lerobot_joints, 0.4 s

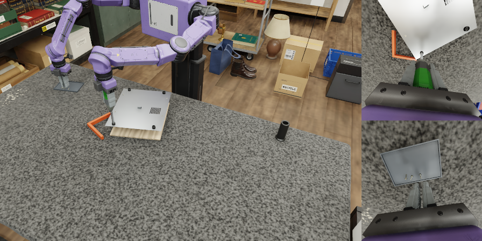R joints 101 42 42 73 -49 -65 12, 574 -361 50, 1 -1 -100, -43 90 -1, 12. L joints 78 10 118 44 -74 -123 62, 658 130 201, -1 0 -100, 18 98 0, 33. Torso joints 761. Base. Camera 1252 941 919, -62 -45 -65, -60 80 1
{"right_j1.pos": 101.2, "right_j2.pos": 42.2, "right_j3.pos": 42.1, "right_j4.pos": 72.5, "right_j5.pos": -49.2, "right_j6.pos": -64.6, "right_j7.pos": 11.6, "right_grip.pos": 12, "left_j1.pos": 78.2, "left_j2.pos": 10.0, "left_j3.pos": 118.0, "left_j4.pos": 44.4, "left_j5.pos": -74.2, "left_j6.pos": -123.2, "left_j7.pos": 62.2, "left_grip.pos": 35, "t1.pos": 761.1, "forward.pos": 0.0, "left.pos": 0.0, "turn_left.pos": 0.0}

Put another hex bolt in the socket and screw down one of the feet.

{"right_j1.pos": 101.1, "right_j2.pos": 42.2, "right_j3.pos": 42.1, "right_j4.pos": 72.4, "right_j5.pos": -49.1, "right_j6.pos": -64.6, "right_j7.pos": 11.5, "right_grip.pos": 12, "left_j1.pos": 78.0, "left_j2.pos": 9.5, "left_j3.pos": 117.7, "left_j4.pos": 43.3, "left_j5.pos": -74.4, "left_j6.pos": -122.8, "left_j7.pos": 61.6, "left_grip.pos": 25, "t1.pos": 761.0, "forward.pos": -0.1, "left.pos": 0.0, "turn_left.pos": 0.0}
